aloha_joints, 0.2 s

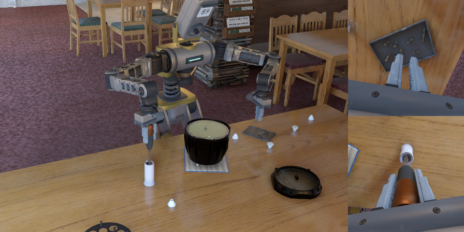R joints 96 71 -84 71 88 -101 -8, 451 -515 215, 1 1 -100, 15 -99 0, 31. L joints 77 47 -84 109 81 -90 -46, 417 185 95, -1 0 -100, -96 30 1, 12. Torso joints 362. Base. Camera 1605 -1303 991, -71 56 -44, 61 79 2
[1.343, 0.824, -1.462, 1.898, 1.410, -1.567, -0.804, 0.11, 1.667, 1.236, -1.469, 1.243, 1.543, -1.757, -0.141, 0.28, 0.362, 0.000, 0.000, 0.000]

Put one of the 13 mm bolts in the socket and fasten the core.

[1.305, 0.768, -1.484, 1.816, 1.363, -1.516, -0.890, 0.11, 1.766, 1.207, -1.485, 1.206, 1.545, -1.841, -0.148, 0.00, 0.357, 0.000, 0.000, 0.000]
